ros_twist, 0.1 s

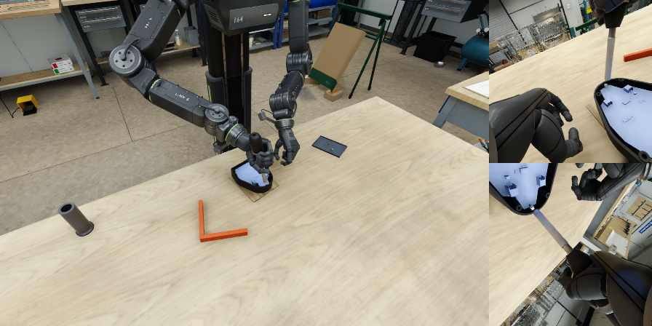R 597 -243 165, 94 -23 -26, 19 97 -17, 0, tips 31 55 86, 16 29 61, 5 29 62, -7 26 60, -19 28 58. L 486 -108 44, 3 -34 -94, -100 -8 0, 5, tips 14 -27 91, 15 -51 92, 6 -37 62, -9 -34 56, -18 -33 50. Base. Camera 947 -495 617, -63 34 -70, 49 87 -1

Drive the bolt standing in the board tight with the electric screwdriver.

right_twist: {linear: {x: 0.002, y: 0.004, z: -0.017}, angular: {x: 0.00, y: 0.00, z: 0.00}}
right_gripper: {position: 0.000}
right_thumb: {thumb_x: 0.000, thumb_y: 0.000, thumb_z: 0.000}
right_index: {index_x: 0.000, index_y: 0.000, index_z: 0.000}
right_middle: {middle_x: 0.000, middle_y: 0.000, middle_z: 0.000}
right_ring: {ring_x: 0.000, ring_y: 0.000, ring_z: 0.000}
right_little: {little_x: 0.000, little_y: 0.000, little_z: 0.000}
left_twist: {linear: {x: 0.000, y: 0.000, z: 0.000}, angular: {x: 0.00, y: 0.00, z: 0.00}}
left_gripper: {position: 0.005}
left_thumb: {thumb_x: 0.000, thumb_y: 0.000, thumb_z: 0.000}
left_index: {index_x: 0.000, index_y: 0.000, index_z: 0.000}
left_middle: {middle_x: 0.000, middle_y: 0.000, middle_z: 0.000}
left_ring: {ring_x: 0.000, ring_y: 0.000, ring_z: 0.000}
left_little: {little_x: 0.000, little_y: 0.000, little_z: 0.000}
cmd_vel: {linear: {x: 0.000, y: 0.000}, angular: {z: 0.00}}
